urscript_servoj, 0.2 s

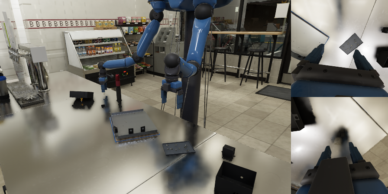R joints 45 21 63 0 -84 0, 419 -556 43, 1 0 -100, -71 -71 0, 60. L joints 17 21 93 0 -114 -17, 527 356 208, -1 0 -100, 0 100 0, 94. Torso joints 755. Base. Camera 1242 989 597, -61 -71 -35, -76 66 -3
servoj([0.7847, 0.3695, 1.1053, -0.0003, -1.4728, 0.0008]) # right
rq_move(92) # right
servoj([0.3050, 0.3704, 1.6235, -0.0001, -1.9940, -0.3049]) # left
rq_move(0) # left
set_torso([0.755])
set_base([0.000, 0.000, 0.0000])

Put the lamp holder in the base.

servoj([0.7832, 0.3682, 1.1030, -0.0005, -1.4694, 0.0197]) # right
rq_move(157) # right
